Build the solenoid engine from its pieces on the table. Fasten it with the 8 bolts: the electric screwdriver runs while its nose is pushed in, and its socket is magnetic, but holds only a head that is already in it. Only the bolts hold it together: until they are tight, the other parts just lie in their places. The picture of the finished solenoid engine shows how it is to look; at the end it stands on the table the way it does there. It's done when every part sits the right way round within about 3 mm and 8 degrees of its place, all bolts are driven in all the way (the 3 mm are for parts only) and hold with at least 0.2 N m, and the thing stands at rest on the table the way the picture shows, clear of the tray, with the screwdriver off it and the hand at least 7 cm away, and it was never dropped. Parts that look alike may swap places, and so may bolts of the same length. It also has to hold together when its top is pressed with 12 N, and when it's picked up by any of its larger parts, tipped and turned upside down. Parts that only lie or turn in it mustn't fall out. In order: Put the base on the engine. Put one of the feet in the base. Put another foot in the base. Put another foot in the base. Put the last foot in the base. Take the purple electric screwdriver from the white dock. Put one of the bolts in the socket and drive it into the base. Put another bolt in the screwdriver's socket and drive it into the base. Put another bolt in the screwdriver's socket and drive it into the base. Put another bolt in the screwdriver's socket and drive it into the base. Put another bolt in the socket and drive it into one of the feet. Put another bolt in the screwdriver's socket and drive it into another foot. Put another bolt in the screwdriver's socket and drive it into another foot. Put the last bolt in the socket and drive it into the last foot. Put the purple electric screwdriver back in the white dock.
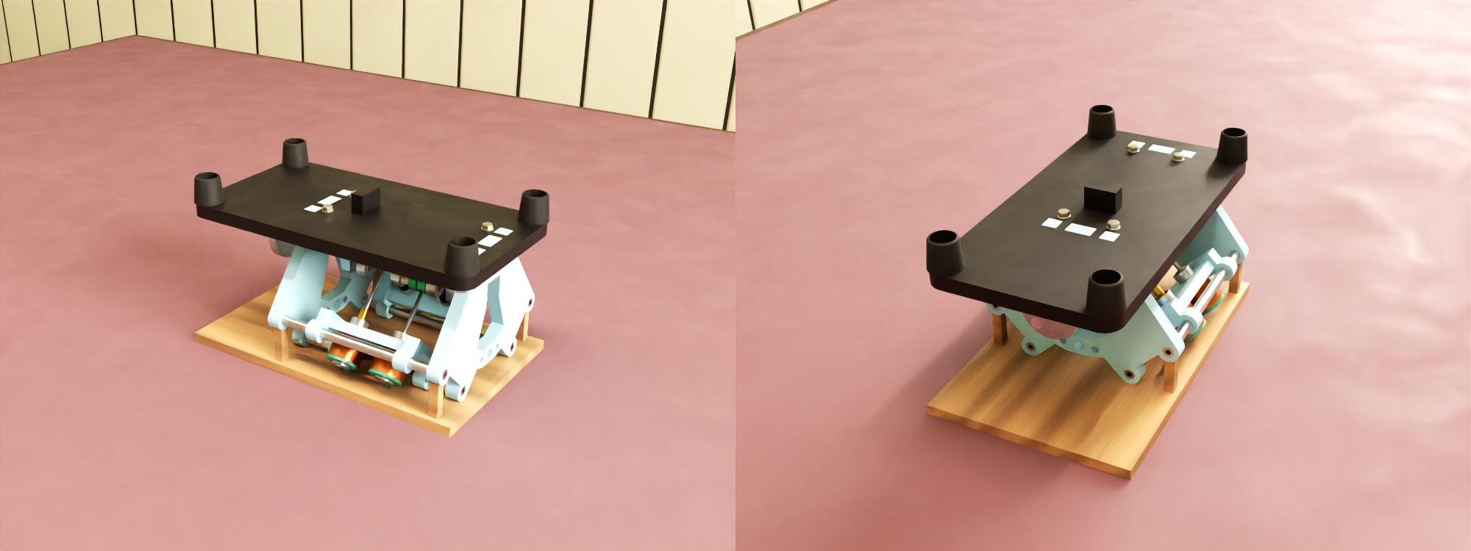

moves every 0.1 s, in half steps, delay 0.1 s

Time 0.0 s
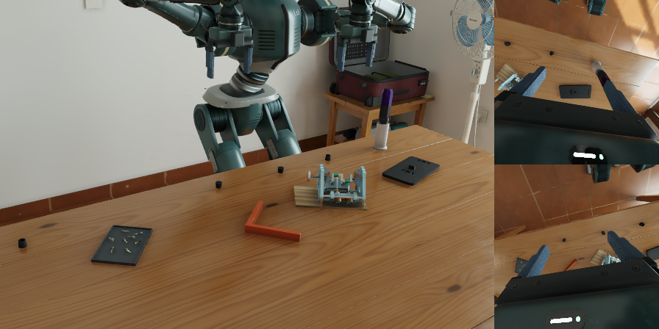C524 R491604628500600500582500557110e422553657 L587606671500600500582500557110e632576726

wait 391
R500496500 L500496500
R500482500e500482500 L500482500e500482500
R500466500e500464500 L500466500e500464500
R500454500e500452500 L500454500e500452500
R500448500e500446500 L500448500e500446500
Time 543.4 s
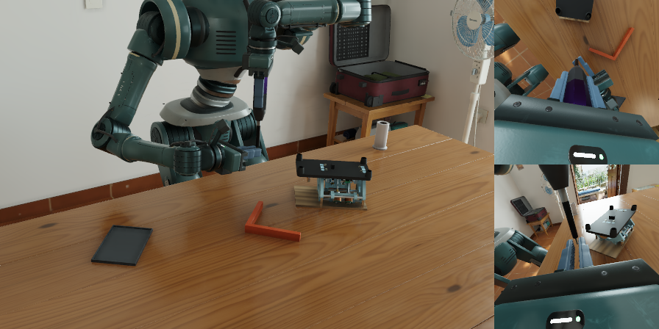C524 R512639578575514565566500425010e416639593 L512608578500600500485500401032e572555623

R490498490
R484496487 L504498505500504500500
R483496486 L517500510500514500500
R486496488 L535502520500526500500
L556502531500544500500
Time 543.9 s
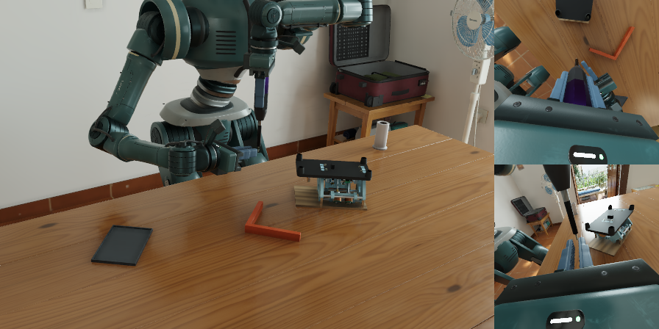C524 R509639575575514565566500425010e414638592 L513608579500600500480500402032e574556624

L573502538502558501500
L582506541502566501500
L582508541501568498500
L571510537501558498500
L552510529500542500500
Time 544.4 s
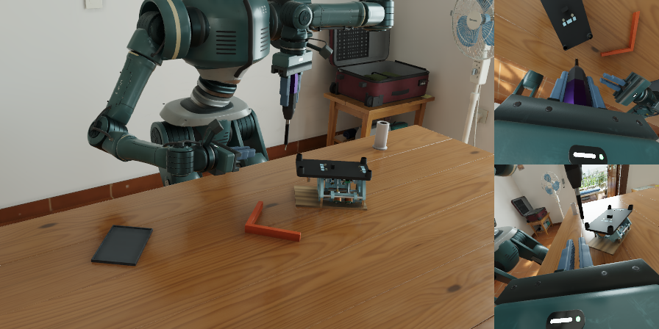C524 R508638575575514565566500425010e414638592 L533610589500600500432500427032e592560636

L531512515500524500500
L513510505500512500500
hold
hold
hold
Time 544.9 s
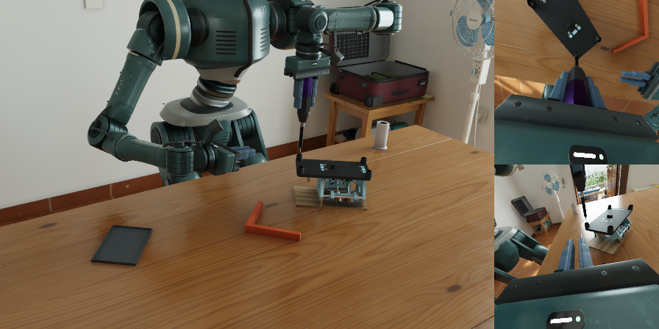C524 R508638575575514565566500425010e414638592 L541613593500600500418499443032e598563642

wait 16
L500500500
L500504500
L500506500
L501506498
L500508500
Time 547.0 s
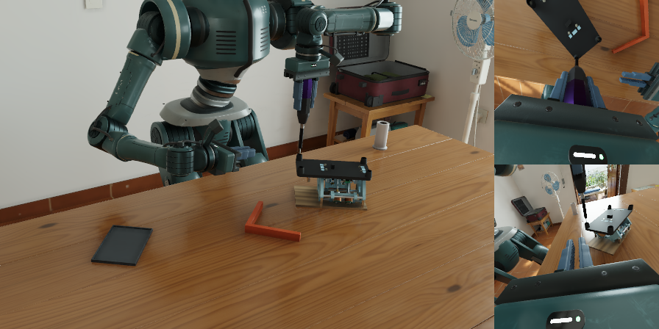C524 R508638575575514565566500425010e414638592 L541615593499600500418499443032e598563642

L498508499
L499508502
L499506502
L499506502
L500506500
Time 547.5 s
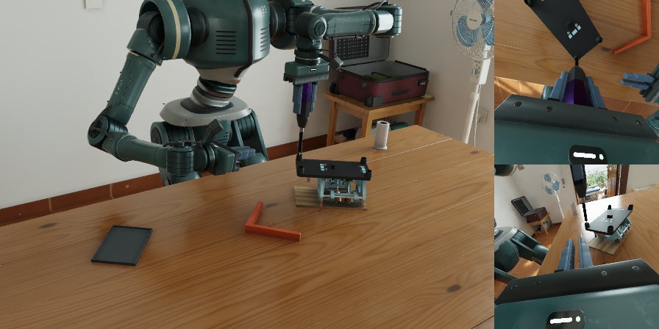C524 R508638575575514565566500425010e414638592 L541617593500600500418499443032e598564642

L502506501
hold
hold
hold
L500500500
L498504499
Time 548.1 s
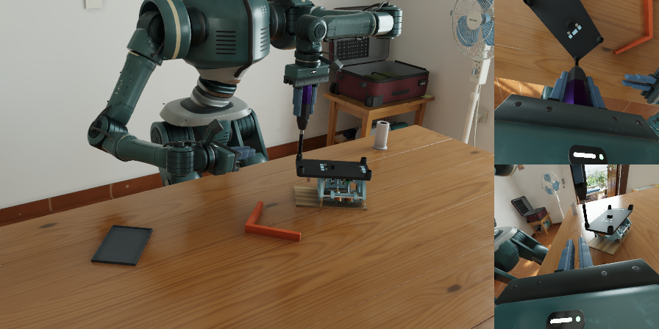C524 R508638575575514565566500425010e414638592 L541618593500600500418500443032e598565642

L498506499
L498508499
L498510499
L499508502
L500498500
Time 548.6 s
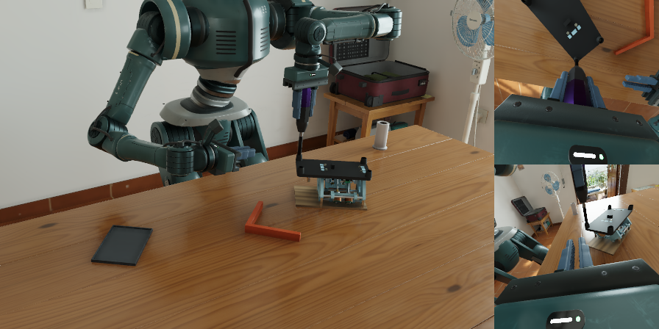C524 R508638575575514565566500425010e414638592 L541620593500600500418500443032e598566641

L500496500
hold
hold
hold
hold
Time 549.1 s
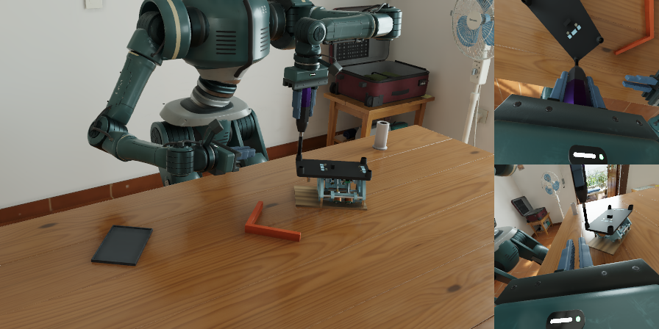C524 R508638575575514565566500425010e414638592 L541620593500600500418500443032e598566641

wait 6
L501498498
L503498499
hold
hold
L499498497
hold
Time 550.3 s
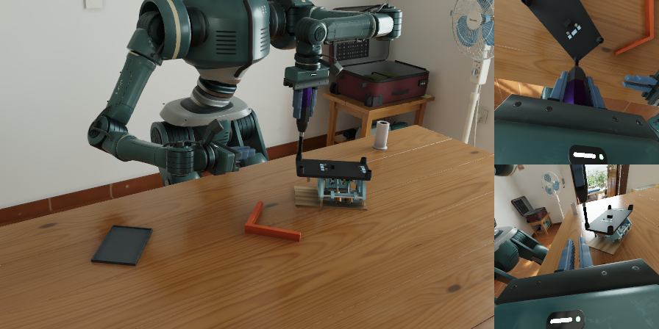C524 R508638575575514565566500425010e414638592 L541620593499600500418499443032e598566642

L499498502
hold
hold
hold
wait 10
L502498501
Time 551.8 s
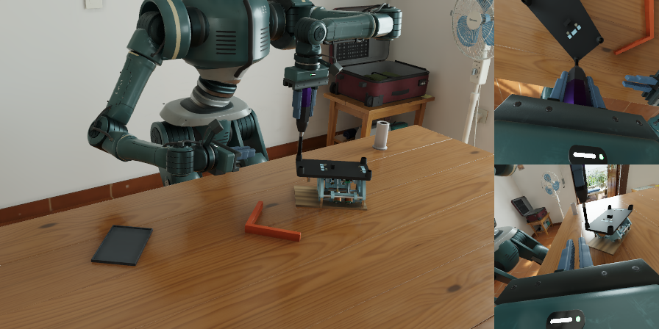C524 R508638575575514565566500425010e414638592 L541620593499600500418499443032e598566642

hold
L502500501
hold
L501500498501500498500
hold
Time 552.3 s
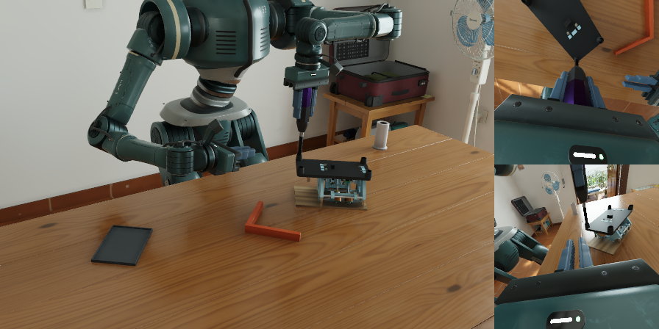C524 R508638575575514565566500425010e414638592 L541620593499600500418499443032e598566642

L499502502
hold
L502502501
L500500500
hold
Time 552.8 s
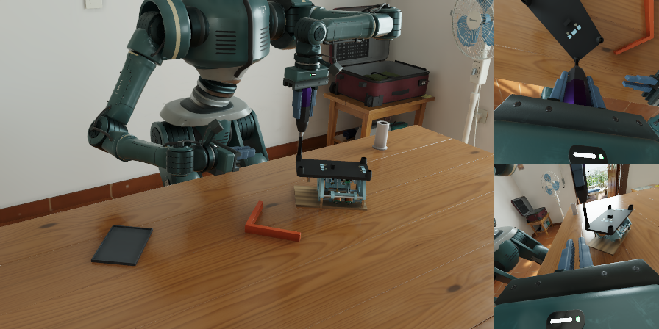C524 R508638575575514565566500425010e414638592 L541620593499600500418499443032e598566642

hold
hold
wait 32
L502502501
L501504503
L499508502
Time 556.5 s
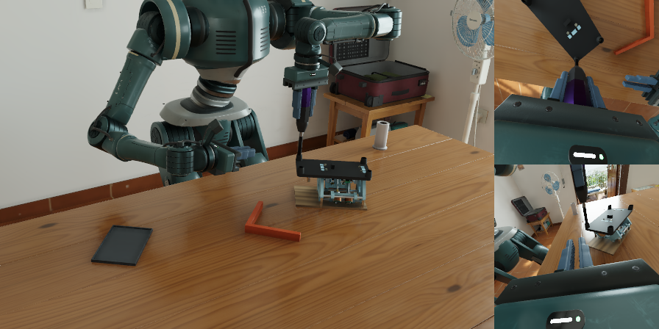C524 R508638575575514565566500425010e414638592 L541620593500600499418499443032e598566642

L500508500
hold
L502506501
L502508501
hold
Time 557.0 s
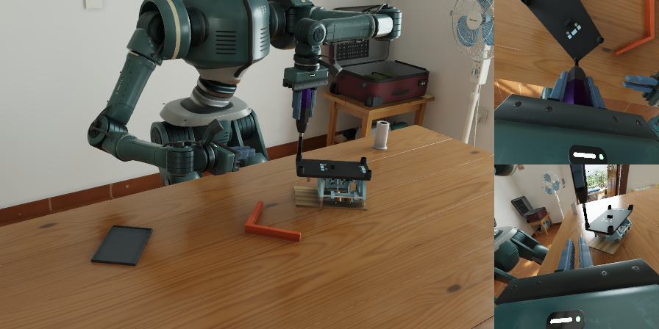C524 R508638575575514565566500425010e414638592 L541621593500600500418499443032e598566642

L500508500
hold
L502508501
L502508501
hold
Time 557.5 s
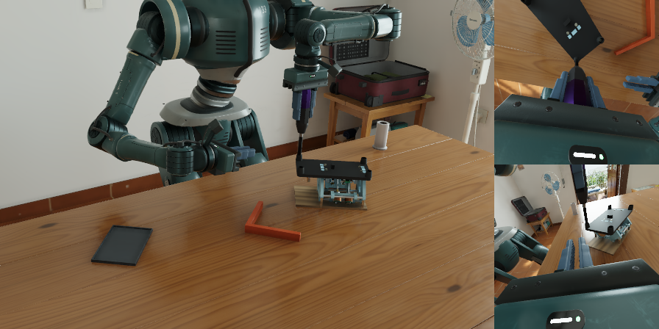C524 R508638575575514565566500425010e414638592 L541621593500600500418500443032e598567641

L500508500
hold
L502508501
L502510501
hold
